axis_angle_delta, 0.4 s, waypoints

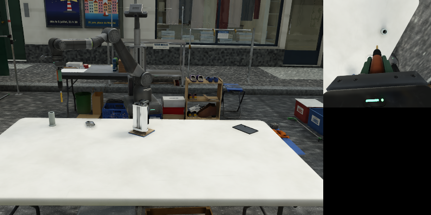R 293 -595 1093, 1 2 -100, -97 -24 -1, 29. Base. Camera 2268 -432 1518, -92 25 -31, 25 97 2

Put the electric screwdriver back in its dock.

position: -3.6 -7.4 -4.8; rotation: -0.78 0.60 -0.21 0.2; gripper: 0.0
base: 0.0 0.0 0.0
